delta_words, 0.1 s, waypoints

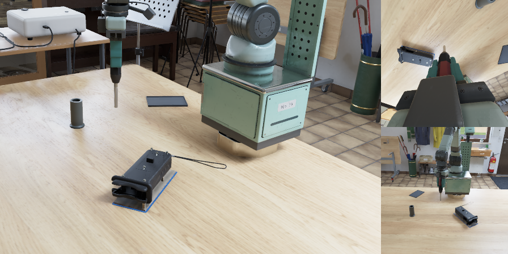R -179 366 1240, 0 100 1, -14 -1 99, 30. Camera 1405, 2 40 91, 100 -6 0

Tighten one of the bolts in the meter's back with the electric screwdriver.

R right 43 up 1 near 33 cw 11 close 30
